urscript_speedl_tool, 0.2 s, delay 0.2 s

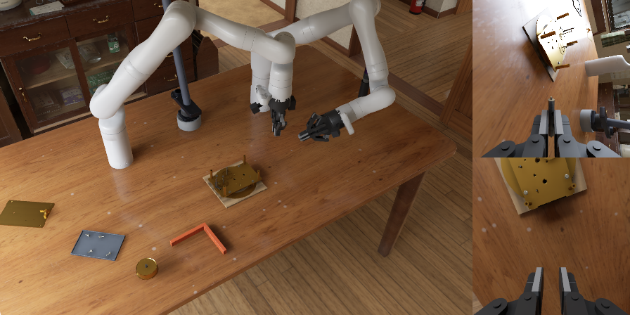R 140 977 1173, 0 100 0, -21 0 98, 16. L 257 1072 1246, -88 44 -19, -47 -86 19, 5. Camera 1194, 0 69 72, 100 0 0

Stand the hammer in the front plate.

speedl(in_tool([0.000, 0.000, 0.000, 0.00, 0.00, 0.00]), a=5) # right
rq_move(207) # right
speedl(in_tool([0.057, 0.019, 0.082, -0.31, 0.24, 1.14]), a=5) # left
rq_move(255) # left
